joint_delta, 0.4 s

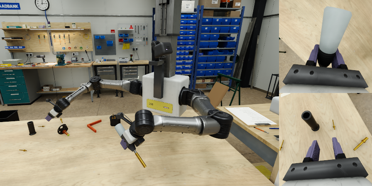R joints 104 80 -122 82 44 -56 -97, 510 -736 113, 38 -64 -67, -86 -52 1, 39. L joints 93 35 -85 86 -61 74 -51, 573 92 243, -10 -57 -82, -98 18 0, 37. Torso joints 222. Base. Camera 1063 489 689, -79 -53 -32, -56 83 -1

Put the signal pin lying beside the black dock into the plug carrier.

R403468490354428654575500 L500500501499501501499463 B500500500
